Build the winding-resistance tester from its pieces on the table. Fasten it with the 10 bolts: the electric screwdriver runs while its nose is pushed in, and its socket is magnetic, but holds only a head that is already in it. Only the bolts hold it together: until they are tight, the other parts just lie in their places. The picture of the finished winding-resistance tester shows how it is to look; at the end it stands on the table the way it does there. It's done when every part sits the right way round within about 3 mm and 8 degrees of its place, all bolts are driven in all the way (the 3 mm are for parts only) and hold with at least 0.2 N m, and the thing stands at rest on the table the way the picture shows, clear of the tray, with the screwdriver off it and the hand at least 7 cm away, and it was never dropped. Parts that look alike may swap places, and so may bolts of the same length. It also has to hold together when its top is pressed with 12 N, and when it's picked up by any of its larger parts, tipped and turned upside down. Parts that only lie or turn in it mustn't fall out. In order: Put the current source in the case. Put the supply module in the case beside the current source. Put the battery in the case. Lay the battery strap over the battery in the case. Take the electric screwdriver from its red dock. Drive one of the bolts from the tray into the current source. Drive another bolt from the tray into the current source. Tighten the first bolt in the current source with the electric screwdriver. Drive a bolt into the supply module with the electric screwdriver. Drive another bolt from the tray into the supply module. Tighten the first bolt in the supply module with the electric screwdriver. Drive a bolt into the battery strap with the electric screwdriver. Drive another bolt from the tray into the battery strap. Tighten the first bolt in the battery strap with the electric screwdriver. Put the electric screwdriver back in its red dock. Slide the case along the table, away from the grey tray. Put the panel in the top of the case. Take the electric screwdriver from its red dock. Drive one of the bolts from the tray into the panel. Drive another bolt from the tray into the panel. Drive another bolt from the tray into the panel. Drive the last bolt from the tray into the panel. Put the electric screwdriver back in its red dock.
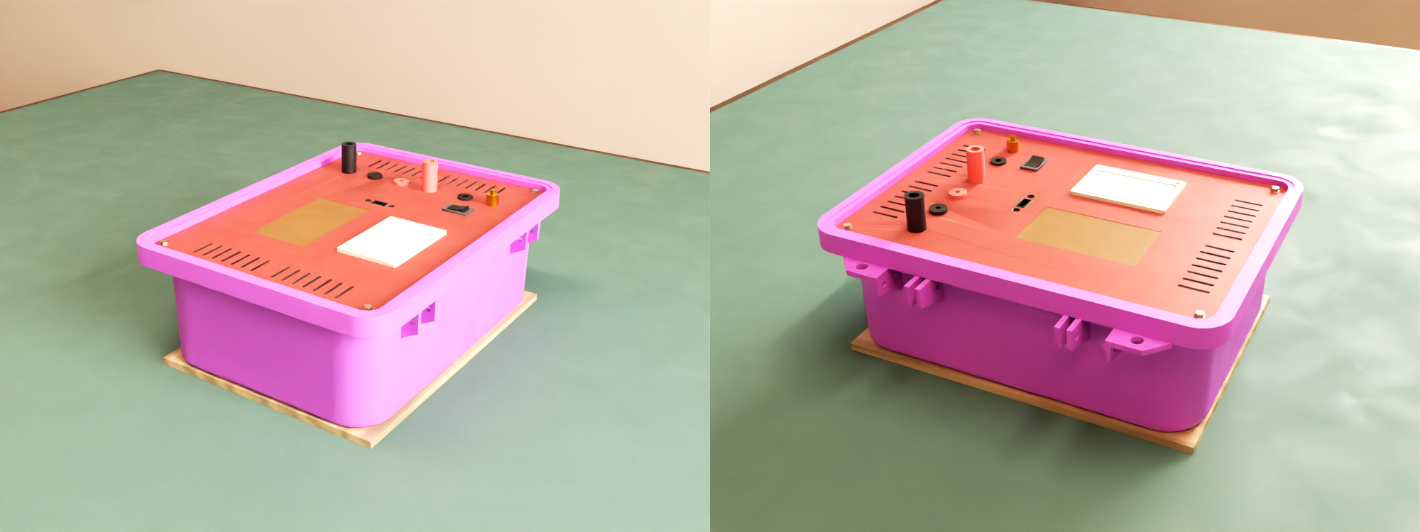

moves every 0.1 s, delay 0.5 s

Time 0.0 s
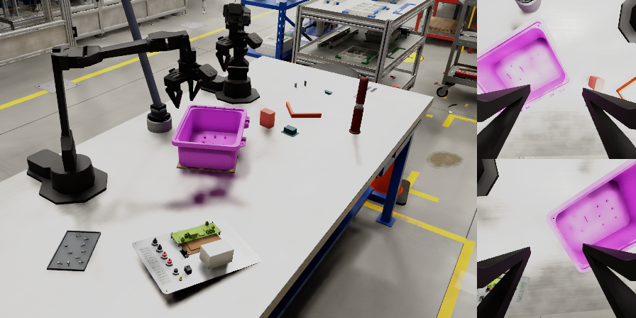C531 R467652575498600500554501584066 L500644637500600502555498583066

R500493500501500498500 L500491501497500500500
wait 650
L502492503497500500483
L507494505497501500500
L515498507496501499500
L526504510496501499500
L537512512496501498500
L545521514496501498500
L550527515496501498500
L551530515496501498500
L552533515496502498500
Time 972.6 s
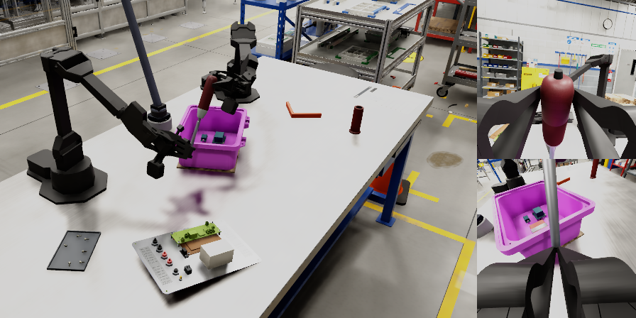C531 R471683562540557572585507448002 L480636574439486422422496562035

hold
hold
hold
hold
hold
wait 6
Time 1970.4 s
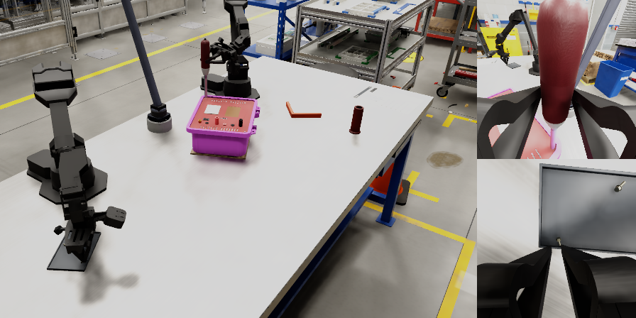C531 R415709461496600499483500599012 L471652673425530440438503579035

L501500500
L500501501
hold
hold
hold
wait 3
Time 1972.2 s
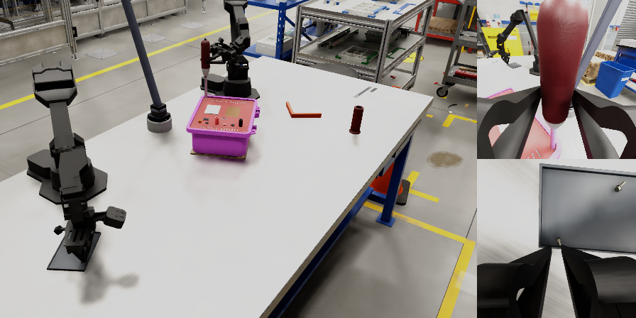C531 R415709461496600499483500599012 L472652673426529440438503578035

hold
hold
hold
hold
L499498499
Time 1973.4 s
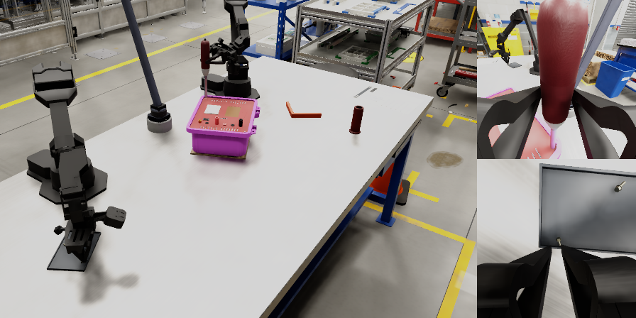C531 R415709461496600499483500599012 L471652672426530440437503578035

hold
hold
L499497499
hold
L500497500
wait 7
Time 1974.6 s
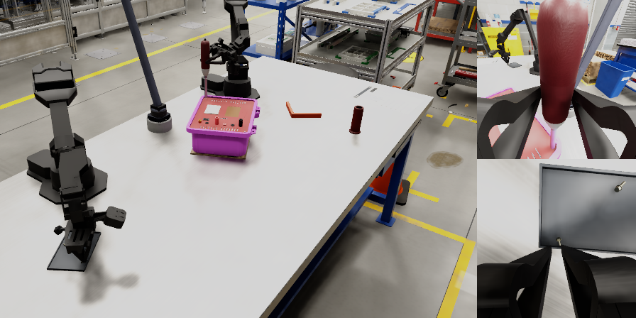C531 R415709461496600499483500599012 L471652672426530440437503578035

hold
hold
L499496499
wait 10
L499497498
L498498498
hold
hold
hold
hold
hold
hold
hold
hold
hold
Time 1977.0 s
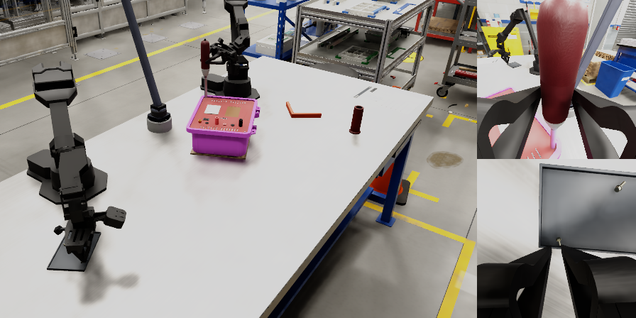C531 R415709461496600499483500599012 L471652672426530440437503578035

hold
hold
hold
hold
hold
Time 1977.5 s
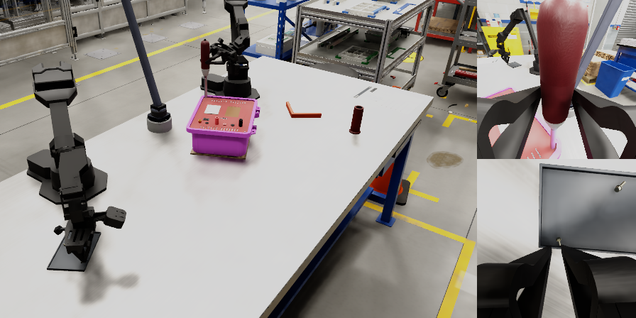C531 R415709461496600499483500599012 L471652672426530440437503578035

hold
hold
hold
hold
hold
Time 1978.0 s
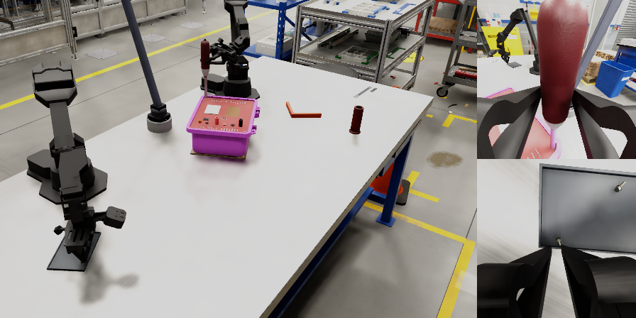C531 R415709461496600499483500599012 L471652672426530440437503578035

hold
hold
hold
hold
hold
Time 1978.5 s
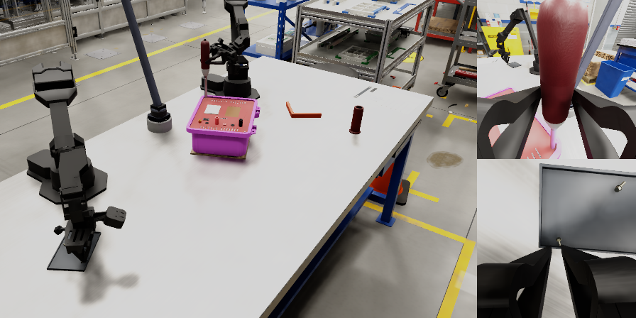C531 R415709461496600499483500599012 L471652672426530440437503578035

hold
hold
hold
hold
hold
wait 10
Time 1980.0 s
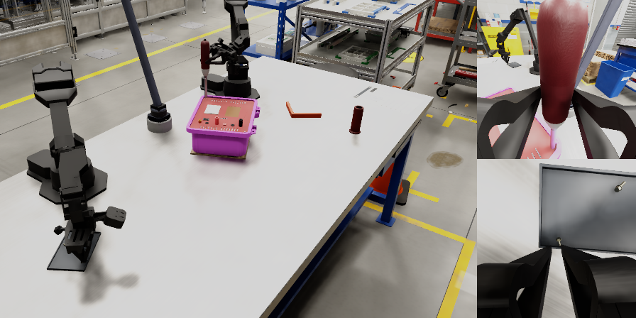C531 R415709461496600499483500599012 L471652672426530440437503578035

hold
hold
hold
hold
hold
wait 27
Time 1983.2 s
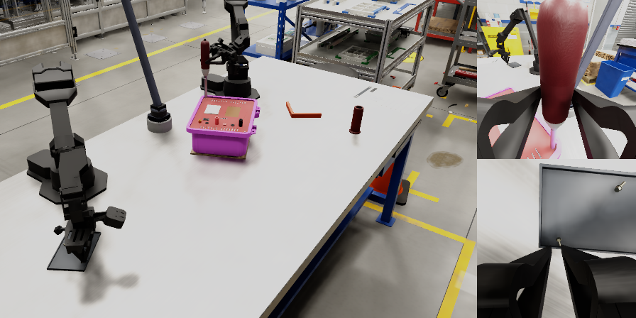C531 R415709461496600499483500599012 L471652672426530440437503578035

hold
L499497499
L499496500
L499496501
hold
hold
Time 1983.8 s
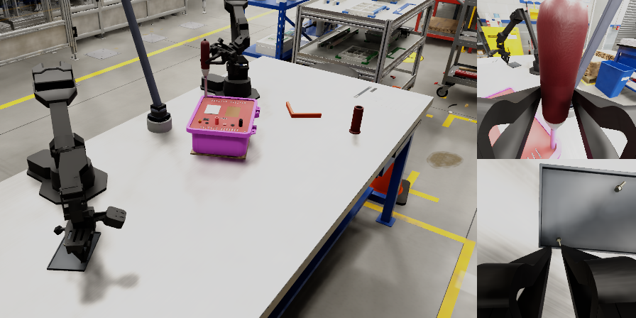C531 R415709461496600499483500599012 L471652672426530440438503578035

hold
hold
hold
hold
hold
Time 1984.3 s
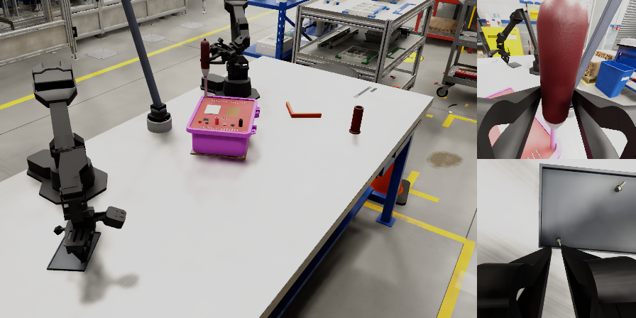C531 R414709461496600499483500599012 L471652672426530440438503578035

hold
L500496500
hold
L500495499
hold
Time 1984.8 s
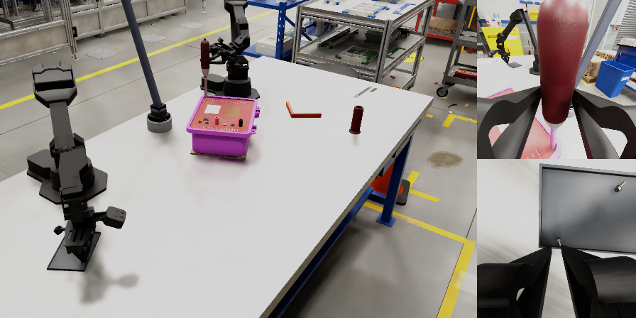C531 R415709461496600499483500599012 L471652672426530440438503578035

hold
hold
hold
hold
hold
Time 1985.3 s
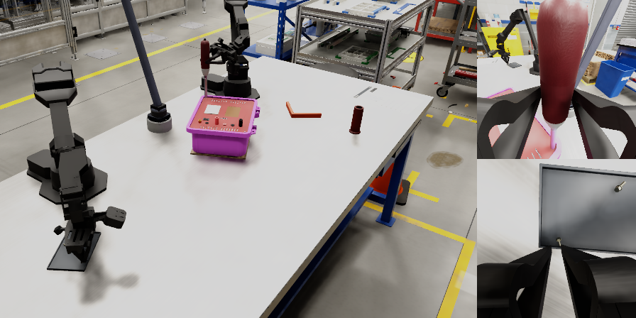C531 R414709461496600499483500599012 L471652672426530440438503578035

hold
hold
L501495499
hold
hold
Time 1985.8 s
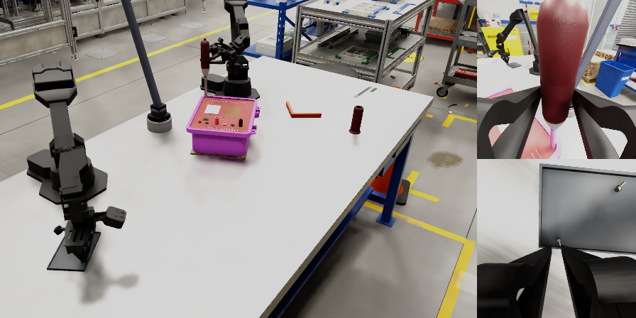C531 R414709461496600499483500599012 L471652672426530440438503578035

hold
hold
hold
hold
hold
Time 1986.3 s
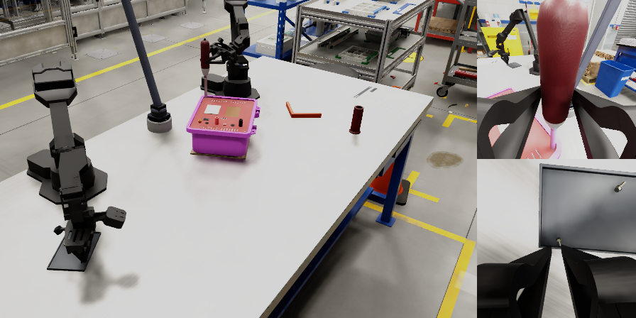C531 R414709461496600499483500599012 L471652672426530440438503578035

hold
hold
L501495498
L501496498
L501497497
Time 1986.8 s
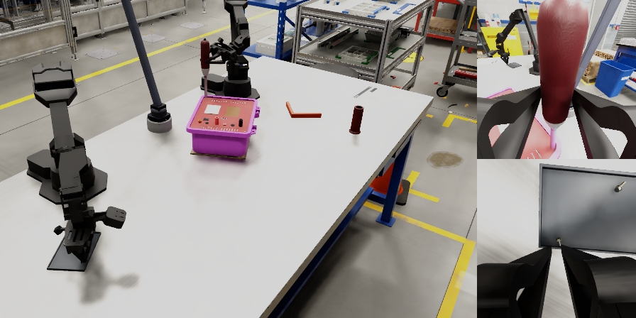C531 R414709461496600499483500599012 L471652672426530440438503578035

hold
hold
hold
hold
hold
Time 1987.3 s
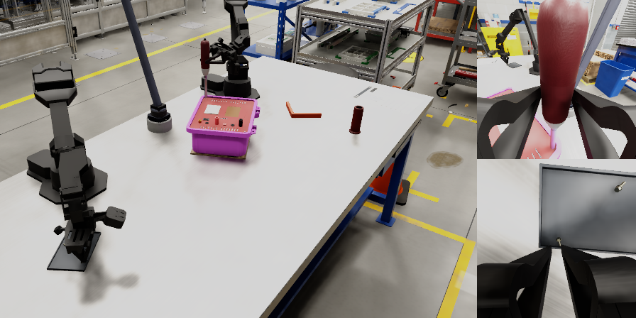C531 R414709461496600499483500599012 L471652672426530440438503578035

hold
hold
hold
hold
hold
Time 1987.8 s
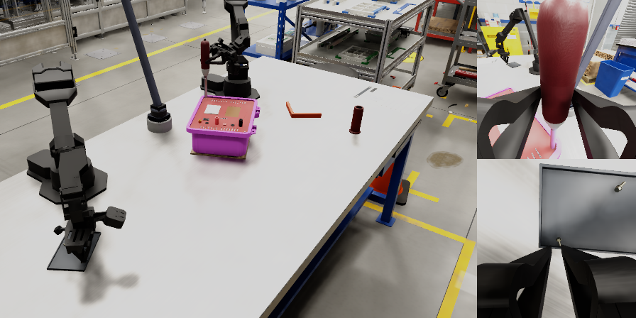C531 R414709461496600499483500599012 L471652672426530440438503578035

hold
hold
hold
hold
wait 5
L501497498
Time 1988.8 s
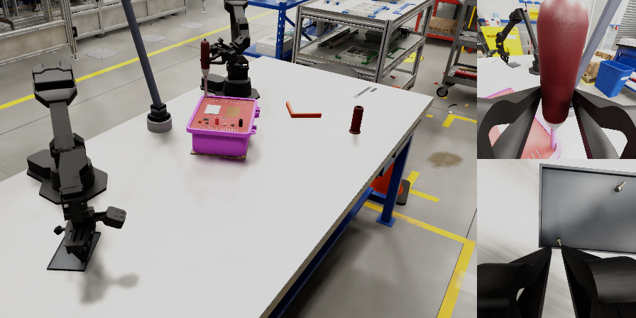C531 R414709461496600499483500599012 L471652672426530440438503578035

L500498499
L499498500
hold
hold
hold
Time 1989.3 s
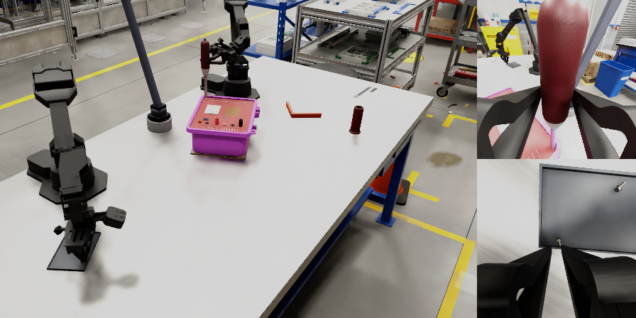C531 R414709461496600499483500599012 L471652672426530440438503578035

hold
hold
hold
hold
hold
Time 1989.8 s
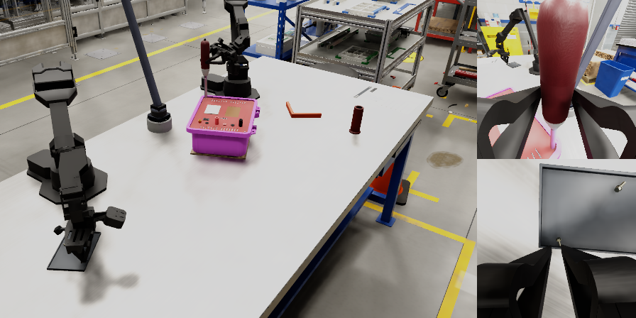C531 R414709461496600499483500599012 L471652672426530440438503578035

hold
L500498501
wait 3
L500499501
hold
hold
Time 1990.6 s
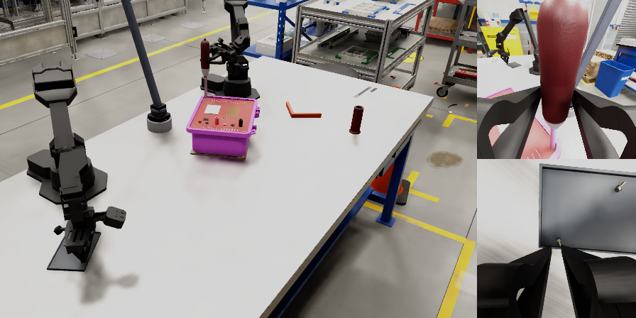C531 R414709461496600499483500599012 L471652672426530440438503578035

hold
hold
hold
L499499501
hold
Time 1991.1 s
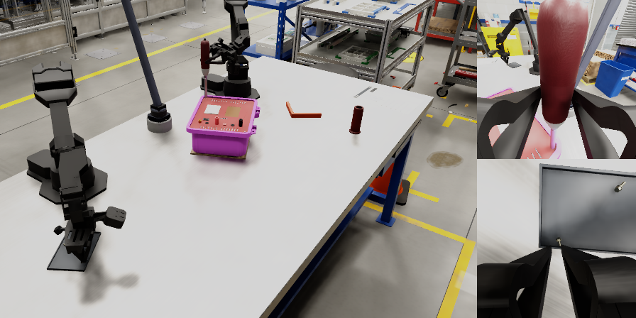C531 R414709461496600499483500599012 L471652672426530440438503578035

L499498502
hold
hold
L499499501
hold
hold
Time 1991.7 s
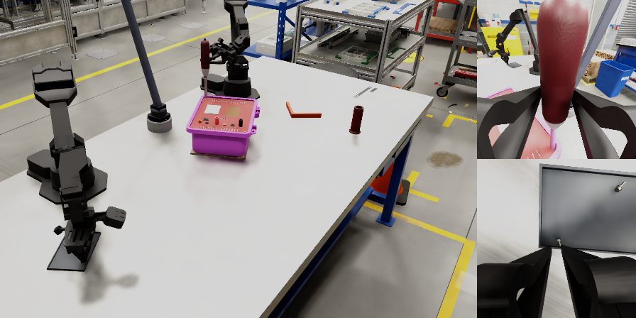C531 R414709461496600499483500599012 L471652672426530440438503578035

hold
hold
hold
hold
L500499499
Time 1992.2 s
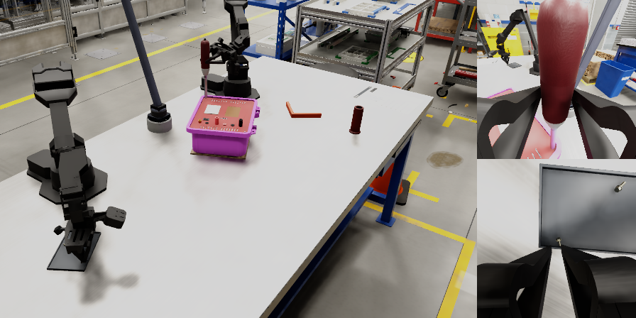C531 R414709461496600499483500599012 L471652673426530440438503578035

L500499498
hold
L500498498
hold
hold
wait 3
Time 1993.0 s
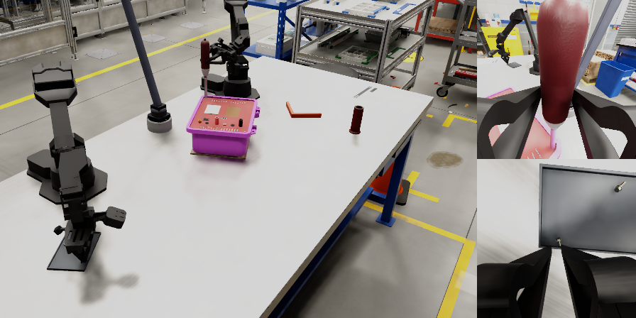C531 R414709461496600499483500599012 L471652672426530440438503578035

hold
hold
L499496498
hold
hold
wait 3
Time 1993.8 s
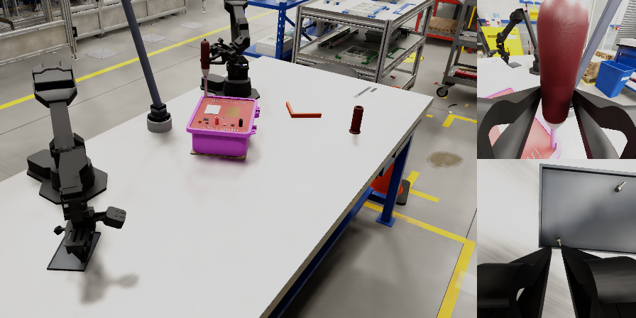C531 R414709461496600499483500599012 L471652672426530440438503578035

hold
hold
hold
hold
hold
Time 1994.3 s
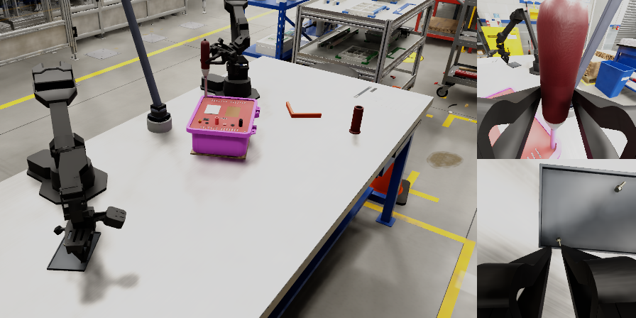C531 R414709461496600499483500599012 L471652672426530440438503578035

hold
hold
hold
hold
hold
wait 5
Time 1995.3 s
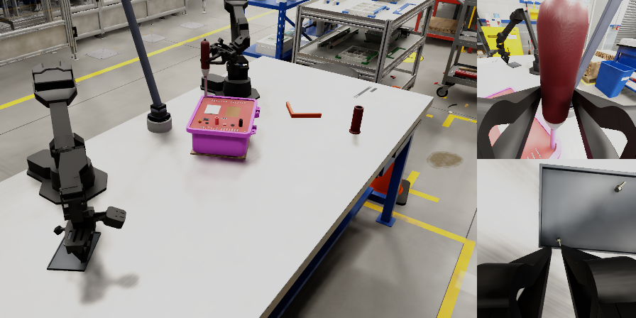C531 R414709461496600499483500599012 L471652672426530440438503578035

hold
hold
hold
hold
hold
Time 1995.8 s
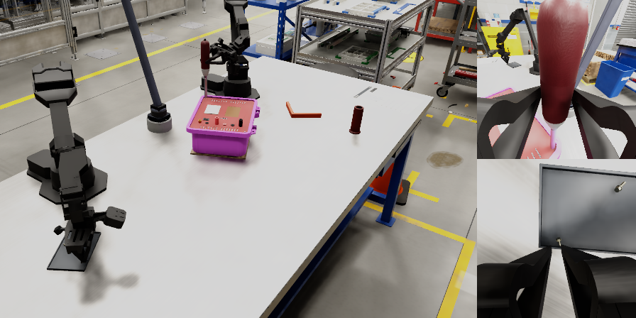C531 R414709461496600499483500599012 L471652672426530440438503578035

hold
hold
hold
hold
hold
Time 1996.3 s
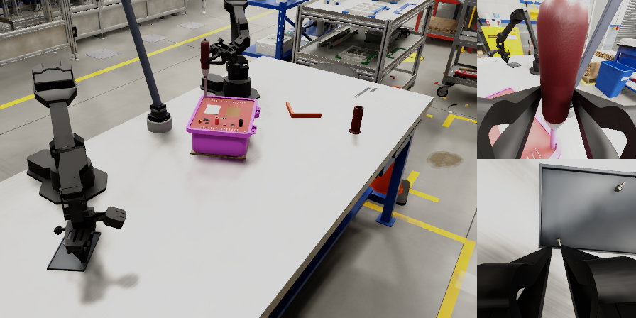C531 R414709461496600499483500599012 L471652672426530440438503578035

hold
hold
hold
hold
hold
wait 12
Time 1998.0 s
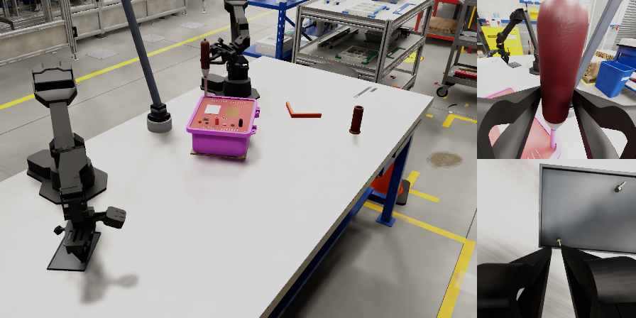C531 R414709461496600499483500599012 L471652672426530440438503578035

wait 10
L499496499
hold
hold
hold
hold
hold
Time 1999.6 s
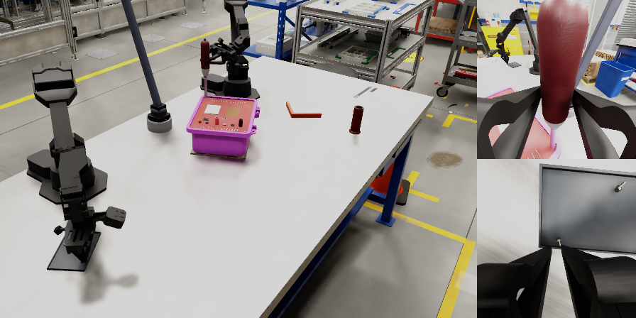C531 R414709461496600499483500599012 L471652672426530440438503578035

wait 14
L499496500
L499495501
hold
hold
L500496501
hold
hold
hold
